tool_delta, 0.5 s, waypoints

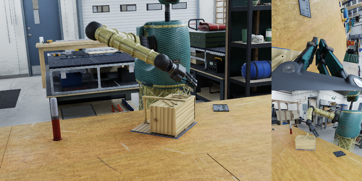R 311 399 1842, 78 60 18, 60 -63 -49, 6. Base. Camera 626, -1 22 97, 100 5 0

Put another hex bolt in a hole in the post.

R439509446481525559494 B500500500
